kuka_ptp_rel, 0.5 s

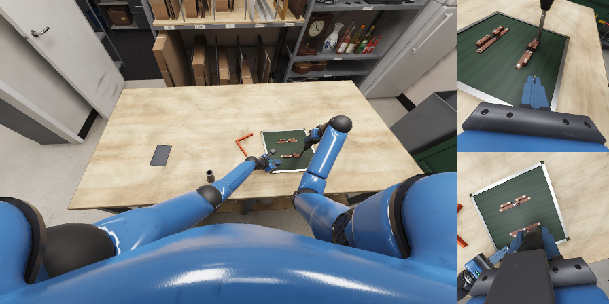R joints 32 20 101 8 -102 -19, 539 -464 174, 34 -6 -94, -17 -99 0, 37. L joints -45 31 38 60 -28 107, 492 -320 27, 25 -81 -53, -96 -29 -1, 2. Torso joints 678. Base. Camera 97 -3 829, 52 -3 -86, -6 -100 0

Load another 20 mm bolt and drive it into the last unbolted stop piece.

R: PTP_REL {A1 0.00, A2 0.16, A3 -0.35, A4 -0.01, A5 0.12, A6 -0.01}
R: GRIP(27.2)
L: PTP_REL {A1 0.09, A2 1.42, A3 -3.48, A4 3.40, A5 0.60, A6 -3.46}
L: GRIP(0.0)
